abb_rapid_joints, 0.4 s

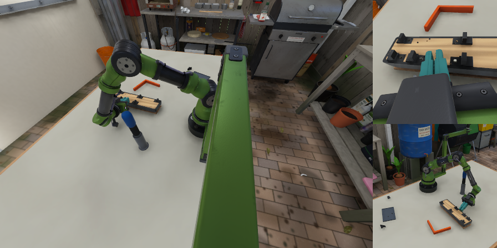R joints -26 53 -6 94 -92 91 118, 460 -33 64, 16 -93 -34, -99 -17 0, 6. Camera -3 427 540, 14 -60 -78, -97 -23 0
MoveAbsJ [-26.1,52.9,-6.0,93.9,-92.4,91.2,118.3], vmax, fine, tool0;
g_MoveTo 5.8;

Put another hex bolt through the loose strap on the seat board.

MoveAbsJ [-26.0,53.0,-6.0,93.9,-92.4,91.0,118.4], vmax, fine, tool0;
g_MoveTo 19.5;
